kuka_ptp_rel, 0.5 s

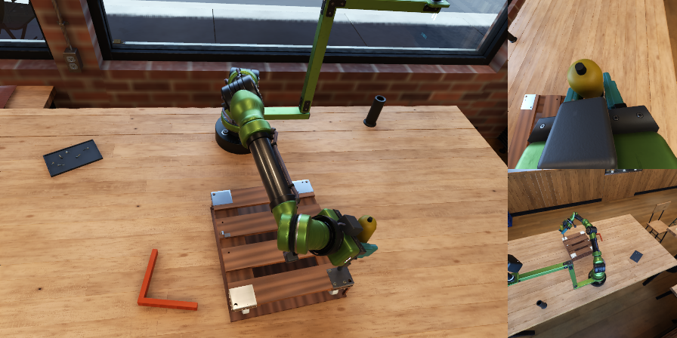R joints 11 57 31 49 -4 103 -133, 529 189 202, -22 79 -57, 96 27 0, 40. Camera 837 -120 778, -66 14 -74, 12 99 8

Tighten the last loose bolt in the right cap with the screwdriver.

GRIP(24.1)
